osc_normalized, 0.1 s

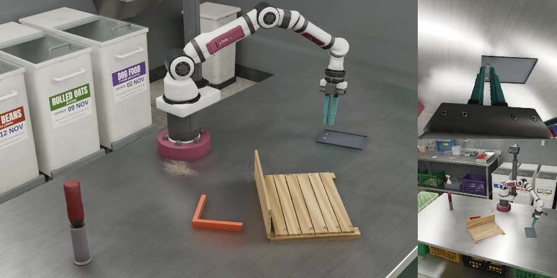R 301 383 47, 5 -20 -98, 96 27 -1, 10. Camera 1293 -1259 952, -61 65 -45, 74 67 -3

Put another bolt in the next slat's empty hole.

[0.001, 0.000, 0.000, 0.000, 0.000, 0.000, 0.75]
